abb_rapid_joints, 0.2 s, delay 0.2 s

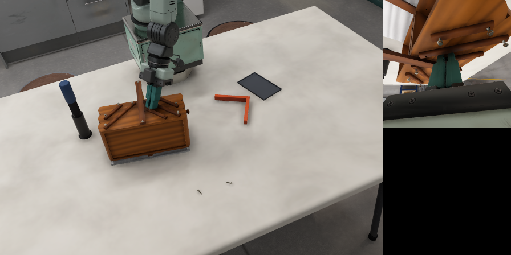R joints -8 31 -21 139 50 -13 0, 370 -171 173, 27 -39 -88, 85 53 3, 6. Camera 1240 -337 920, -67 22 -70, 39 92 -8
MoveAbsJ [-8.2,31.3,-20.6,138.9,49.9,-12.8,-0.4], vmax, fine, tool0;
g_MoveTo 6.2;

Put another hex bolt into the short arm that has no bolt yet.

MoveAbsJ [-8.1,31.4,-20.3,139.0,49.7,-13.1,-0.1], vmax, fine, tool0;
g_MoveTo 21.2;
